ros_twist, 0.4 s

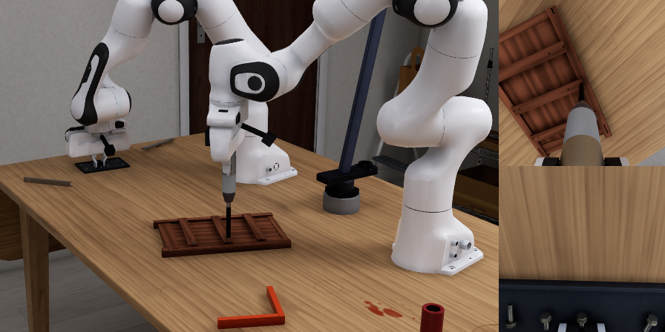R 410 -675 15, 0 0 -100, 100 -5 0, 2. L 413 72 217, -1 1 -100, 71 71 0, 32. Camera 1359 1529 774, -54 -78 -31, -83 56 2

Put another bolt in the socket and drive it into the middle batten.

right_twist: {linear: {x: 0.000, y: 0.000, z: 0.000}, angular: {x: 0.00, y: 0.00, z: 0.00}}
right_gripper: {position: 0.000}
left_twist: {linear: {x: 0.001, y: -0.003, z: 0.001}, angular: {x: 0.00, y: 0.00, z: 0.00}}
left_gripper: {position: 0.000}
